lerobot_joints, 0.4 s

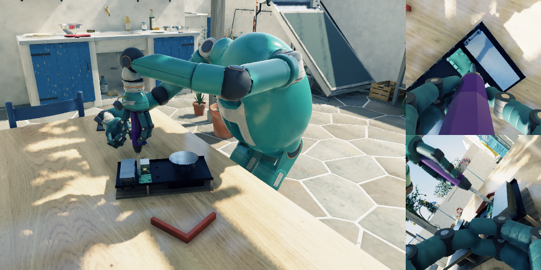R joints 59 33 -25 60 135 -71 46, 574 -45 111, 0 100 2, 64 1 -77, 0, tips 0 -5 128, 12 5 129, -12 4 130. L joints 104 47 -64 78 -93 99 -11, 584 132 184, 3 3 -100, 44 -90 -1, 22, tips 0 19 145, 12 -21 146, -12 -19 146. Torso joints 422. Base. Camera 892 1031 590, -48 -78 -39, -86 52 1
{"right_j1.pos": 58.6, "right_j2.pos": 33.1, "right_j3.pos": -25.5, "right_j4.pos": 59.9, "right_j5.pos": 134.8, "right_j6.pos": -71.2, "right_j7.pos": 46.0, "right_grip.pos": 0, "right_thumb_x.pos": 0.0, "right_thumb_y.pos": -4.9, "right_thumb_z.pos": 128.1, "right_index_x.pos": 11.5, "right_index_y.pos": 4.6, "right_index_z.pos": 129.5, "right_middle_x.pos": -11.5, "right_middle_y.pos": 4.3, "right_middle_z.pos": 129.6, "left_j1.pos": 103.6, "left_j2.pos": 47.4, "left_j3.pos": -63.6, "left_j4.pos": 78.2, "left_j5.pos": -93.1, "left_j6.pos": 98.6, "left_j7.pos": -11.0, "left_grip.pos": 18, "left_thumb_x.pos": 0.0, "left_thumb_y.pos": 19.3, "left_thumb_z.pos": 144.6, "left_index_x.pos": 11.5, "left_index_y.pos": -21.0, "left_index_z.pos": 145.9, "left_middle_x.pos": -11.5, "left_middle_y.pos": -19.3, "left_middle_z.pos": 145.8, "t1.pos": 422.0, "forward.pos": 0.0, "left.pos": 0.0, "turn_left.pos": 0.0}

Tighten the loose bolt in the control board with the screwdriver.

{"right_j1.pos": 58.7, "right_j2.pos": 33.1, "right_j3.pos": -25.5, "right_j4.pos": 59.8, "right_j5.pos": 134.8, "right_j6.pos": -71.3, "right_j7.pos": 46.0, "right_grip.pos": 0, "right_thumb_x.pos": 0.0, "right_thumb_y.pos": -3.4, "right_thumb_z.pos": 127.3, "right_index_x.pos": 11.5, "right_index_y.pos": 3.4, "right_index_z.pos": 128.9, "right_middle_x.pos": -11.5, "right_middle_y.pos": 3.4, "right_middle_z.pos": 128.9, "left_j1.pos": 102.9, "left_j2.pos": 47.4, "left_j3.pos": -63.9, "left_j4.pos": 78.5, "left_j5.pos": -93.5, "left_j6.pos": 97.9, "left_j7.pos": -10.9, "left_grip.pos": 6, "left_thumb_x.pos": 0.0, "left_thumb_y.pos": 2.4, "left_thumb_z.pos": 137.7, "left_index_x.pos": 11.5, "left_index_y.pos": -6.4, "left_index_z.pos": 141.2, "left_middle_x.pos": -11.5, "left_middle_y.pos": -8.2, "left_middle_z.pos": 141.8, "t1.pos": 422.0, "forward.pos": 0.0, "left.pos": 0.0, "turn_left.pos": 0.0}
